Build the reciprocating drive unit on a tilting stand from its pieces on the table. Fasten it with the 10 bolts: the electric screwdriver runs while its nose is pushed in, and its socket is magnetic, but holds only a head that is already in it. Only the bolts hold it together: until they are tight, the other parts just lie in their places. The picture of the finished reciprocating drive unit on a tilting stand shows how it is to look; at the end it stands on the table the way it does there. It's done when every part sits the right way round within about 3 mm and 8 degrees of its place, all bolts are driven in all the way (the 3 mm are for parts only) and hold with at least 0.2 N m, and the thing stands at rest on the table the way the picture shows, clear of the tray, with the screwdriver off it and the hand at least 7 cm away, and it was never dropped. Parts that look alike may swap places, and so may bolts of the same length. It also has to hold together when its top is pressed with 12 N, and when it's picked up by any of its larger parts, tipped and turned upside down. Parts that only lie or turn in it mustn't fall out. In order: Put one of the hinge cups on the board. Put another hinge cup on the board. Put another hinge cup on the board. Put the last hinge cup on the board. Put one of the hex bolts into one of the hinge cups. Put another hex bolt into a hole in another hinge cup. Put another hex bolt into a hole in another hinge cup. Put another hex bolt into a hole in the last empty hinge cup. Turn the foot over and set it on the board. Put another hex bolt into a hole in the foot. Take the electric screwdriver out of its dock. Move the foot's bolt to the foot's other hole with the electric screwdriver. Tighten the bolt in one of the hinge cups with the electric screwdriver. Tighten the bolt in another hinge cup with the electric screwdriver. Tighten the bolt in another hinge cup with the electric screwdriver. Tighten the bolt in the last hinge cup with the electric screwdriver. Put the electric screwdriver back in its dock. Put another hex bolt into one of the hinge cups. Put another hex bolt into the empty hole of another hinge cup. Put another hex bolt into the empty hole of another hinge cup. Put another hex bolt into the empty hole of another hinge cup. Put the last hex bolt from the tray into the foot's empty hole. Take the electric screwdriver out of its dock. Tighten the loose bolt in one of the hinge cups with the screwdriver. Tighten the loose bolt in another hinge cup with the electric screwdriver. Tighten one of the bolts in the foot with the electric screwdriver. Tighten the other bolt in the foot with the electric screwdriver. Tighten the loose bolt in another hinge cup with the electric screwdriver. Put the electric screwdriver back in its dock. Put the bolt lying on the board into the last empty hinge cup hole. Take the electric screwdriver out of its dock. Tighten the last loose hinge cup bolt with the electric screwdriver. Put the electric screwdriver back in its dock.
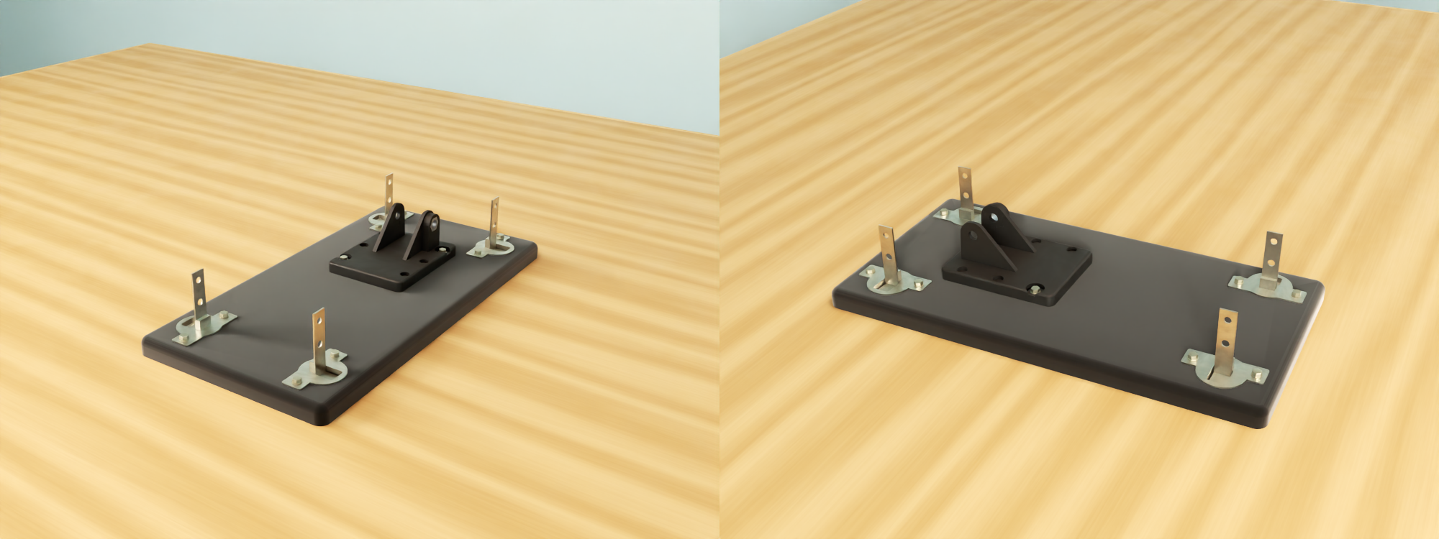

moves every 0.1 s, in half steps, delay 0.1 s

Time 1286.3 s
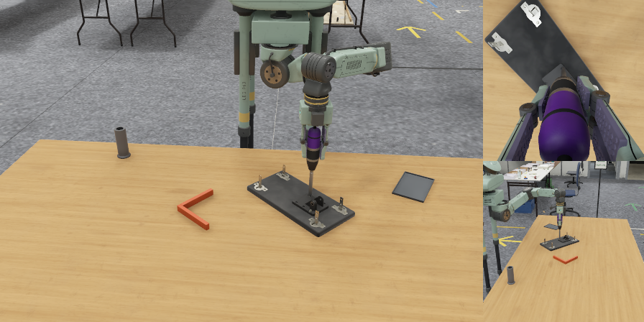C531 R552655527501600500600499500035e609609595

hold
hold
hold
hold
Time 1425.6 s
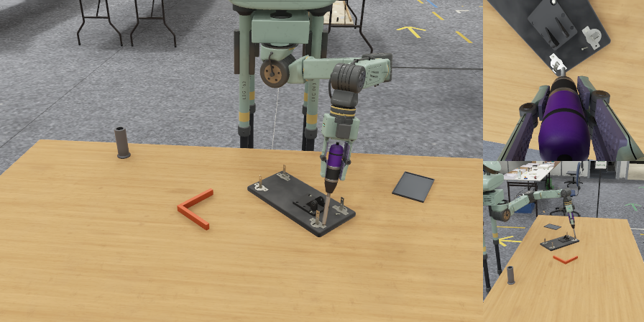C531 R562656500489597477599511499035e610617593

hold
hold
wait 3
R497500495504500499500
R496498491507500498500
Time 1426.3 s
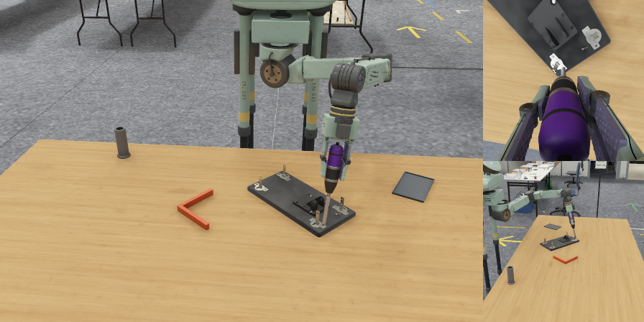C531 R562656500489597478599511499035e609616592

R497498489509500496500
R496498491507500496500
R494498490507500496500
R493498488507500496500
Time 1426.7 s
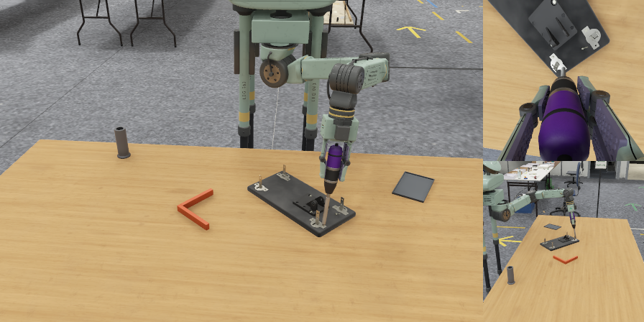C531 R561656498492598484600508499035e606614587

R493498488507500496500
R494500490507500496500e478486480
R498500493
hold
